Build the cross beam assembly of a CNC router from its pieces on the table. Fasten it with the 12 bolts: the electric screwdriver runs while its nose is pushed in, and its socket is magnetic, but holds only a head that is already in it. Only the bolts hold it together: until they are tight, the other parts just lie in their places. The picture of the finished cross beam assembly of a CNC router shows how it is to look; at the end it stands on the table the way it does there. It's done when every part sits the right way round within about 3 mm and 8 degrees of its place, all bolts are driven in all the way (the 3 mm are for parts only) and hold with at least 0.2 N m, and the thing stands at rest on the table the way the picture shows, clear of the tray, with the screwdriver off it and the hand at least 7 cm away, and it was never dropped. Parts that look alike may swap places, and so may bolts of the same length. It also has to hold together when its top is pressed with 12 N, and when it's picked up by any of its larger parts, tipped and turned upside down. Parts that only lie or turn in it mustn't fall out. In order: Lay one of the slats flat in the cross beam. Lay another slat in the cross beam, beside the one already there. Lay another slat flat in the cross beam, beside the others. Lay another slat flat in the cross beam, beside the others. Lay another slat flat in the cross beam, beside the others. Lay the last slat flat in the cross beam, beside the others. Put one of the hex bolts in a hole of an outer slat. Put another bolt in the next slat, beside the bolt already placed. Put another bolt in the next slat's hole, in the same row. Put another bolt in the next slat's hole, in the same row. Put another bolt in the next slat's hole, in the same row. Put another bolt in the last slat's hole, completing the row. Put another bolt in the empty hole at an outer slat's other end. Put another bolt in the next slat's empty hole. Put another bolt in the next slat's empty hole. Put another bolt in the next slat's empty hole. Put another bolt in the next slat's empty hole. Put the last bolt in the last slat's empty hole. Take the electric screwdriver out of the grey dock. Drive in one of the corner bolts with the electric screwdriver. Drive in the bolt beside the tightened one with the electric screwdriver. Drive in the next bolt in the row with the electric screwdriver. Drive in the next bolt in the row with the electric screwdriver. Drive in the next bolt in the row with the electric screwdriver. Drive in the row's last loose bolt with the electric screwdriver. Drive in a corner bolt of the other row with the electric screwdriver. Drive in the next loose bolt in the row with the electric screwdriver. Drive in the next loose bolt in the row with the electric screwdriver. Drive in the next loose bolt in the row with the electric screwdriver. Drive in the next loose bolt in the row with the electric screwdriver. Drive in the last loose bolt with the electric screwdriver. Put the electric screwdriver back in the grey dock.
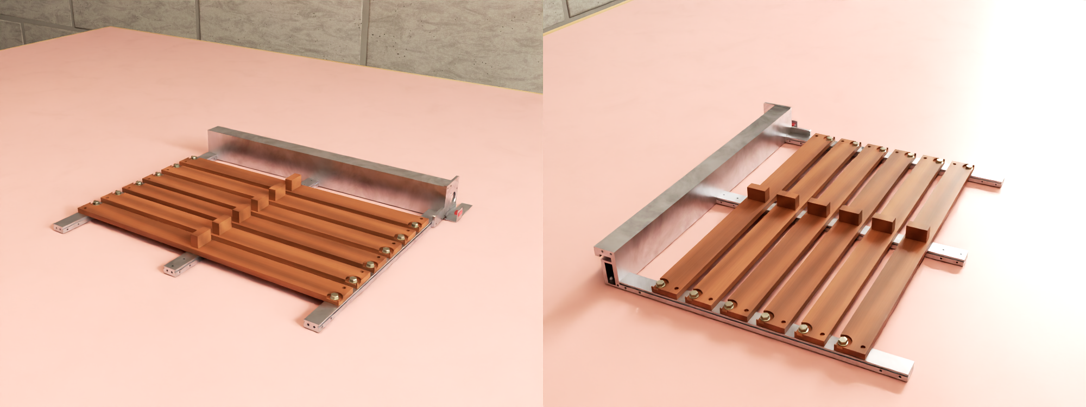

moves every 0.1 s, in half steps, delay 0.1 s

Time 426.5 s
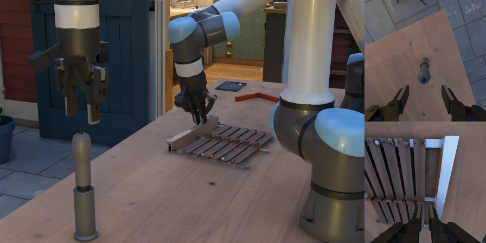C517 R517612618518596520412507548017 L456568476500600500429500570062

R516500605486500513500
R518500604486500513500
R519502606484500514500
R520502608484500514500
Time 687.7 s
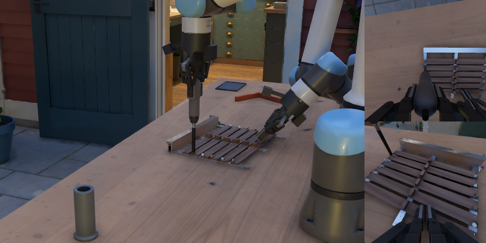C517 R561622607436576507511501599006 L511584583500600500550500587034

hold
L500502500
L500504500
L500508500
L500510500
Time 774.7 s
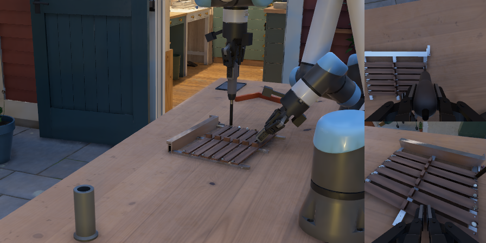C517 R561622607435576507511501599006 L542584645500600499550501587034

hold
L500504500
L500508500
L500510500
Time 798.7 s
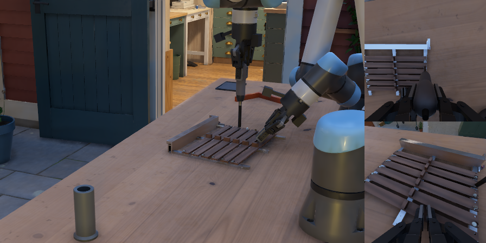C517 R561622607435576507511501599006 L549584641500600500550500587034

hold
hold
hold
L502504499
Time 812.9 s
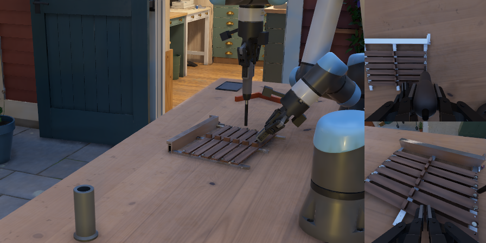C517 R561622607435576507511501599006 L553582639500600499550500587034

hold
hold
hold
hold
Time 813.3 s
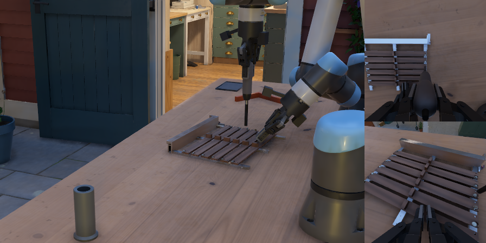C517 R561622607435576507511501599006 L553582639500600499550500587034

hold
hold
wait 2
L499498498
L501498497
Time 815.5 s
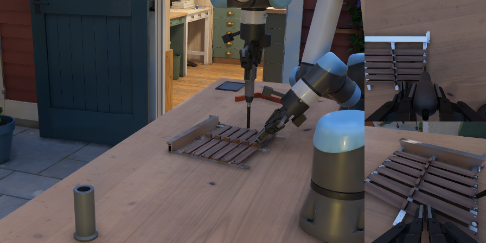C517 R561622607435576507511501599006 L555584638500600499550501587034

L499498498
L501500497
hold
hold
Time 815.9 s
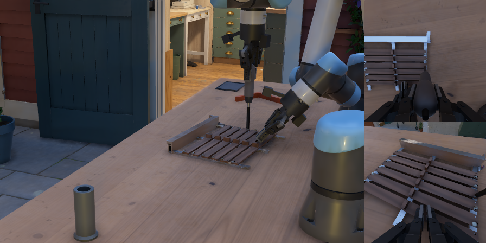C517 R561622607435576507511501599006 L555584638500600500550500587034

hold
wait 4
L500500500
L500504500
L500510500
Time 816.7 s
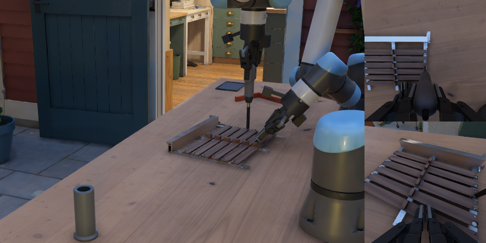C517 R561622607435576507511501599006 L555584638500600500550500587034

L500512500
L500510500
L500510500
hold
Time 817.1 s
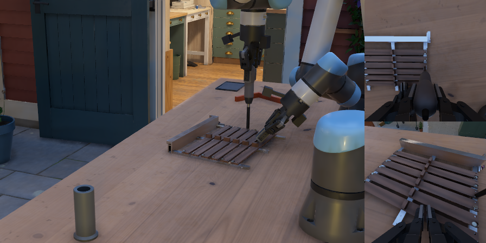C517 R561622607435576507511501599006 L555585638500600499550501587034

hold
hold
hold
hold
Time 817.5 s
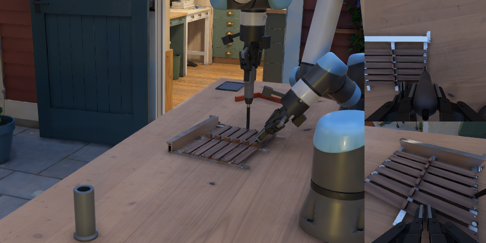C517 R561622607435576507511501599006 L555585638500600499550501587034

hold
hold
hold
hold
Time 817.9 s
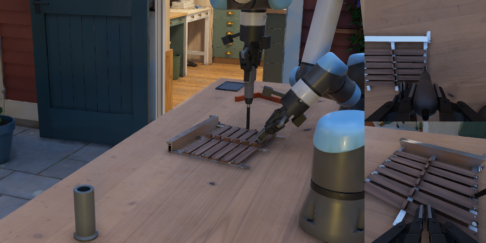C517 R561622607435576507511501599006 L555585638500600499550501587034

hold
L500510500
hold
hold
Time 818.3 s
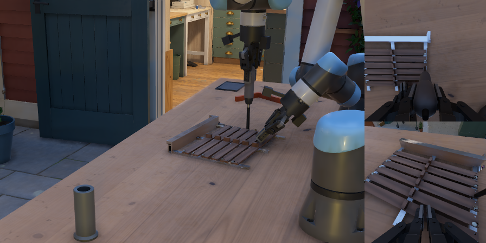C517 R561622607435576507511501599006 L555585638500600499550501587034

hold
L502510499
hold
hold
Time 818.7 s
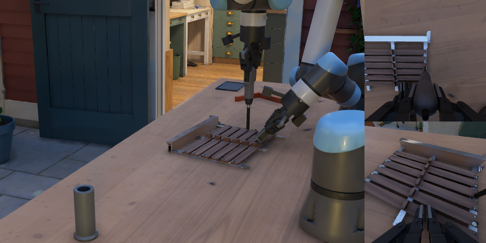C517 R561622607435576507511501599006 L555585638500600499550501587034

L499510498
hold
hold
hold
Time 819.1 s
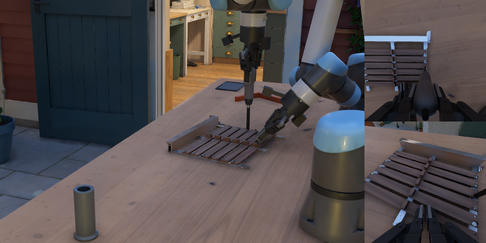C517 R561622607435576507511501599006 L555586638500600499550500587034

hold
L500510500
hold
hold
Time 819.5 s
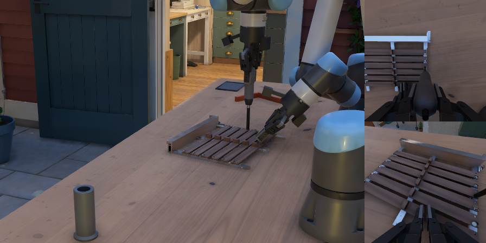C517 R561622607435576507511501599006 L555586638500600499550501587034

hold
L500510500
hold
hold
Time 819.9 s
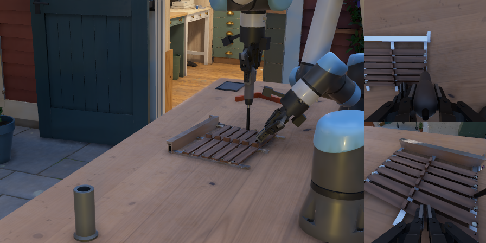C517 R561622607435576507511501599006 L555586638500600499550501587034

L502510499
hold
hold
hold
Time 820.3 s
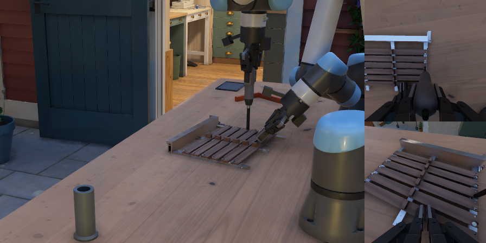C517 R561622607435576507511501599006 L555586638500600499549501587034

L499512498
hold
hold
hold
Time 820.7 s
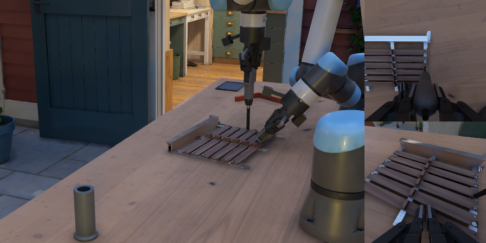C517 R561622607435576507511501599006 L555586638500600499550501587034

hold
hold
hold
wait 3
L500508500
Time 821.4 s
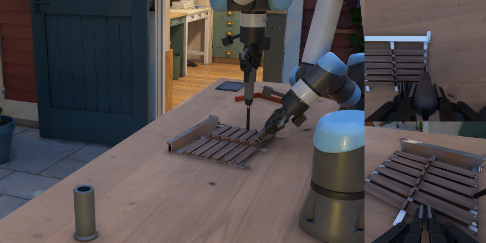C517 R561622607435576507511501599006 L555586638500600499550501587034

L502504499
L502496499
L500486500
L504482498
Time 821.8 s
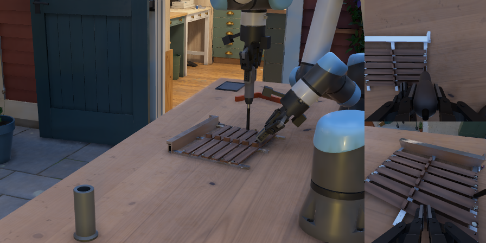C517 R561622607435576507511501599006 L555585638500600499550501587034

L512478492
L517484490
L519492489
L515496491
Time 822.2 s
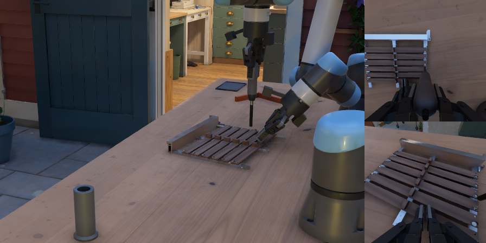C517 R561622607435576507511501599006 L557582636500600500550500587034

L511496495
L505498497
hold
L498500501
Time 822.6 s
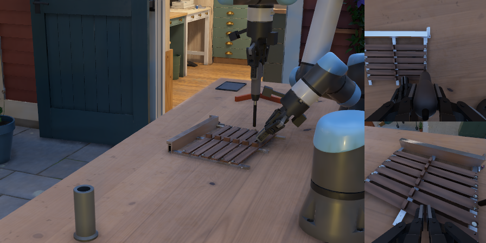C517 R561622607435576507511501599006 L560582635500600500550500587034

hold
hold
hold
hold
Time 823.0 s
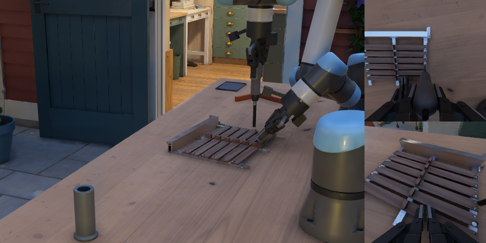C517 R561622607435576507511501599006 L559582635500600499550500587034

hold
hold
hold
hold
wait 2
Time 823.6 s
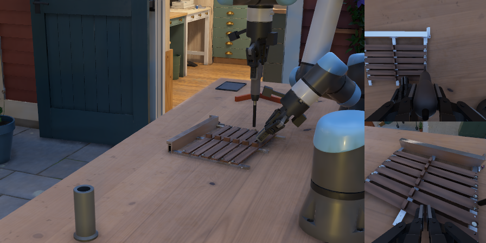C517 R561622607435576507511501599006 L559582635500600499550500587034

hold
hold
hold
hold
hold
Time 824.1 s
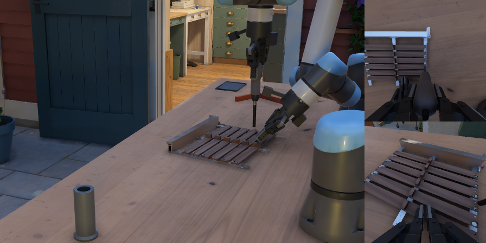C517 R561622607435576507511501599006 L559582635500600499550500587034

hold
hold
hold
hold
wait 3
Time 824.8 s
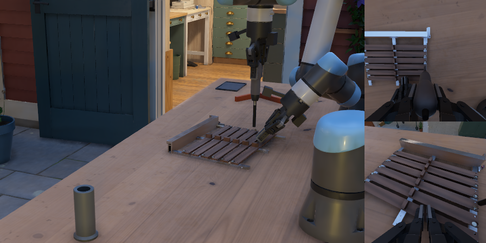C517 R561622607435576507511501599006 L559582635500600499550500587034

hold
hold
hold
hold
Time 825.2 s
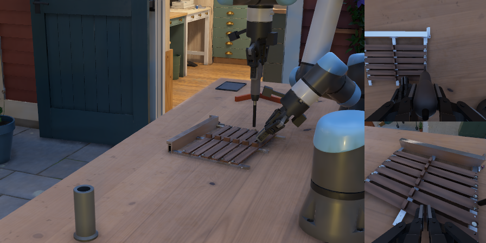C517 R561622607435576507511501599006 L559582635500600499550500587034

hold
hold
hold
hold
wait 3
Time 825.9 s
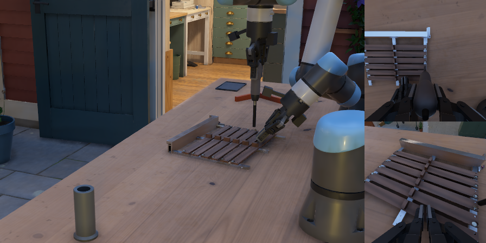C517 R561622607435576507511501599006 L559582635500600499550500587034

hold
hold
hold
hold
hold
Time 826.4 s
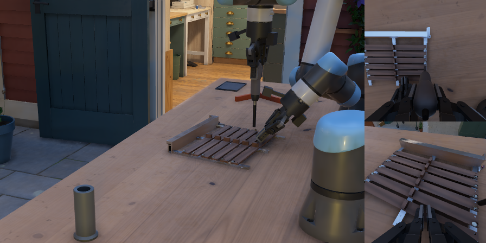C517 R561622607435576507511501599006 L559582635500600499550500587034

hold
hold
hold
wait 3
L502500499
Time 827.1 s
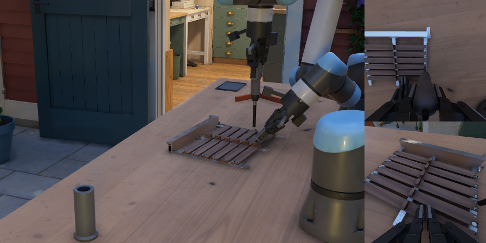C517 R561622607435576507511501599006 L559582635500600499550500587034

L503500496
L505500496
L505502496
L503504496
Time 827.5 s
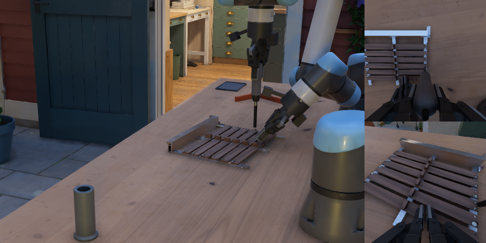C517 R561622607435576507511501599006 L560582635500600500550500587034

L501504497
L502504499
L500504500
L502502499
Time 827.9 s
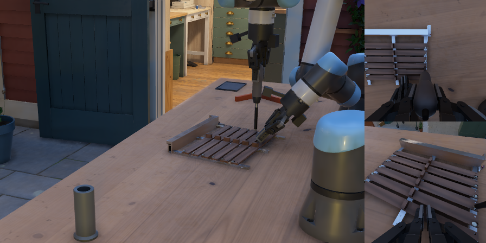C517 R561622607435576507511501599006 L560583634500600499550501587034

L502500495
L505498496
L505500497
L506500499
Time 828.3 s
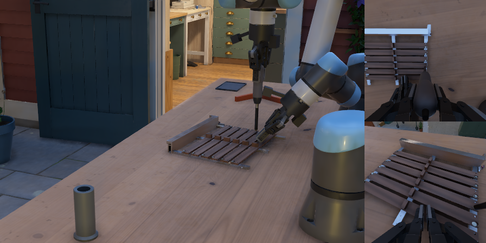C517 R561622607435576507511501599006 L561583634500600500550500587034

L506500504
L503500505
L499500507
L497500504
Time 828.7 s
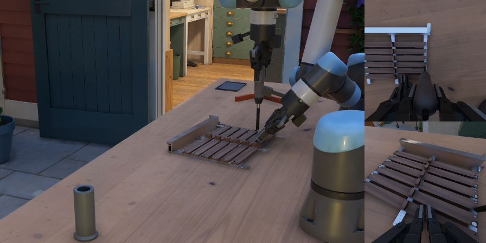C517 R561622607435576507511501599006 L562584634500600499550501587034

L496500500
hold
L499502498
hold
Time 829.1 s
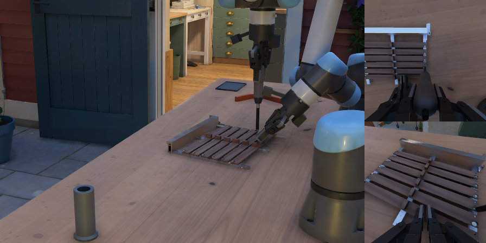C517 R561622607435576507511501599006 L561584634501600499550500587034

hold
hold
hold
hold
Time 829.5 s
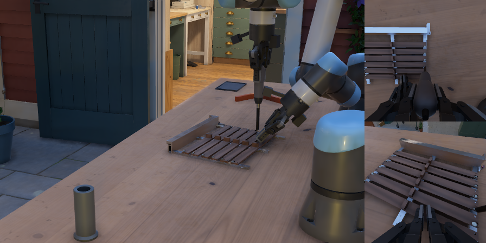C517 R561622607435576507511501599006 L562584634501600499550500587034

hold
hold
hold
hold
L498500501
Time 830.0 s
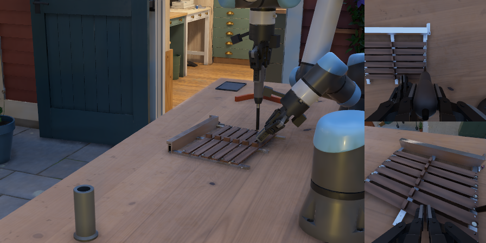C517 R561622607435576507511501599006 L562584634501600499550500587034

L500500500
L504500498
L505498496
L502498495
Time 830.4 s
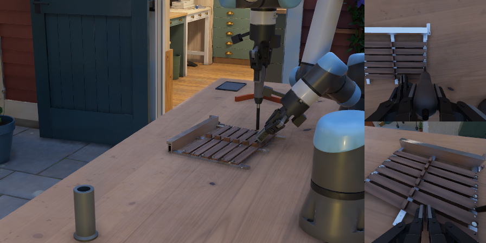C517 R561622607435576507511501599006 L562584634500600500550500587034

L497500495
L494500496
L491500500
L494500505
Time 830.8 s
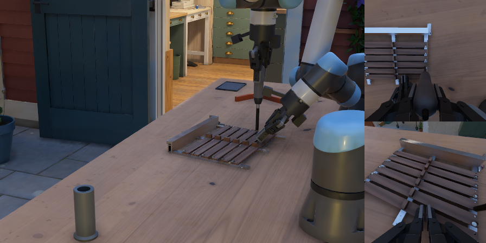C517 R561622607435576507511501599006 L561584633500600500550500587034

L497500508
L502500508
L506500508
L509502505
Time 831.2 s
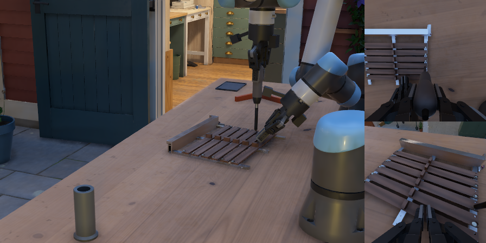C517 R561622607435576507511501599006 L561584635499600499550501587034

L509500500
L506500495
L502500495
L497500495
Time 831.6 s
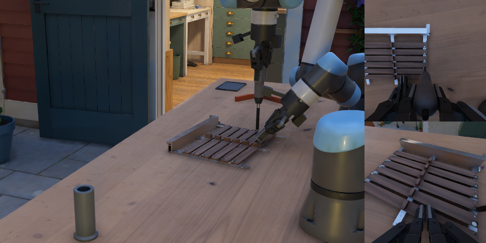C517 R561622607435576507511501599006 L562584634499600500550501587034

L496500495
L496500497
L496500502
hold
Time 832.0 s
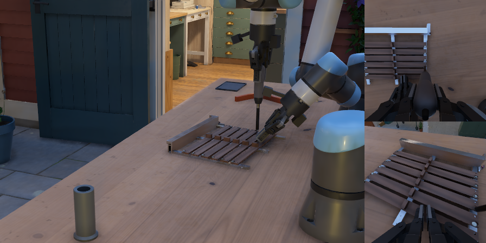C517 R561622607435576507511501599006 L562584634500600500550500587034

L499500503
hold
hold
hold
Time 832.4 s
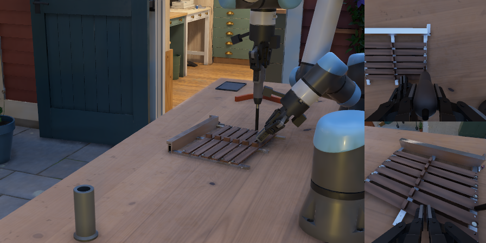C517 R561622607435576507511501599006 L561584634500600500550501587034

hold
hold
L500500500
L500506500
L500512500
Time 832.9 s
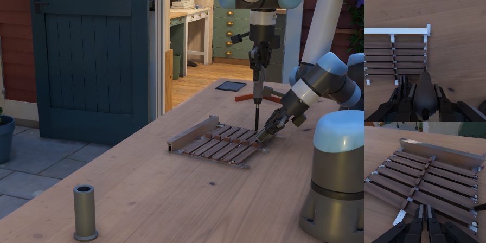C517 R561622607435576507511501599006 L561584634500600499550501587034

L500514500
L500512500
hold
hold
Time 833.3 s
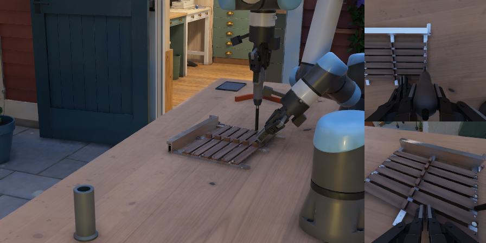C517 R561622607435576507511501599006 L561585634500600499550501587034

hold
hold
hold
hold
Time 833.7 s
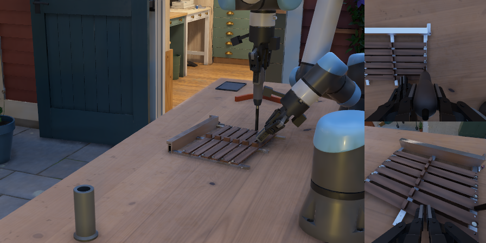C517 R561622607435576507511501599006 L561585634500600499550501587034

hold
hold
hold
hold
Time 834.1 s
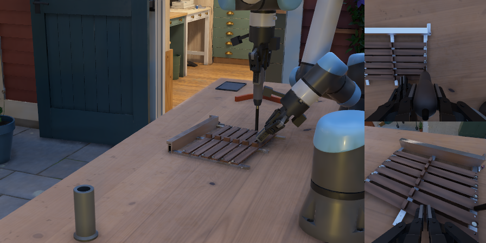C517 R561622607435576507511501599006 L561585634500600499550501587034

hold
hold
L502510499
hold
